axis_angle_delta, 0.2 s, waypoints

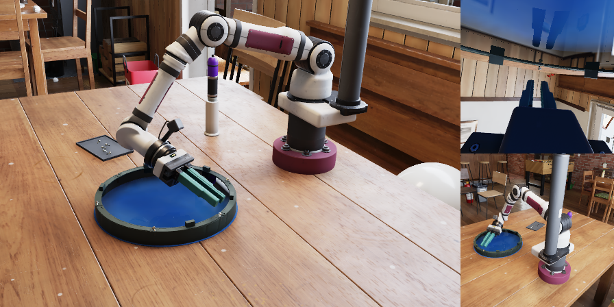R 367 199 72, -44 83 -35, -87 -48 -5, 11. Camera 787 1018 585, -44 -80 -41, -88 47 3

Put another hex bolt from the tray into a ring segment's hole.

position: 0.5 -3.0 1.6; rotation: 0.08 -0.96 0.27 7.3
